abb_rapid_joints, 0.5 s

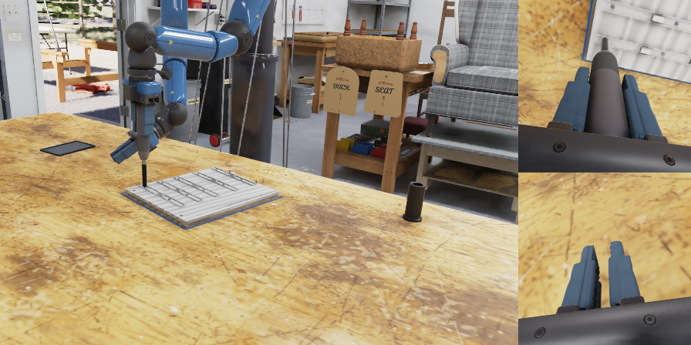R joints -44 7 51 -74 -54 -70, 495 -54 802, 81 -29 -51, -34 -94 0, 14. L joints -8 24 74 1 -97 0, 574 143 937, 0 -1 -100, 15 99 -1, 31. Torso joints 810. Base. Camera 1426 1058 1244, -79 -52 -32, -56 83 5
T_ROB_R: MoveAbsJ [-44.0,6.7,50.5,-74.1,-53.7,-69.6], vmax, fine, tool0;
T_ROB_R: g_MoveTo 14.3;
T_ROB_L: MoveAbsJ [-8.1,23.7,73.5,0.6,-97.3,-0.4], vmax, fine, tool0;
T_ROB_L: g_MoveTo 31.3;
Set_torso [810.1];
Set_base [0.0,0.0,0.0];

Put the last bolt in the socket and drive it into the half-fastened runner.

T_ROB_R: MoveAbsJ [-43.9,6.9,50.3,-74.1,-53.6,-69.6], vmax, fine, tool0;
T_ROB_L: MoveAbsJ [-8.3,23.5,72.5,0.3,-95.9,-0.2], vmax, fine, tool0;
T_ROB_L: g_MoveTo 0.1;
Set_base [0.0,-0.1,0.0];
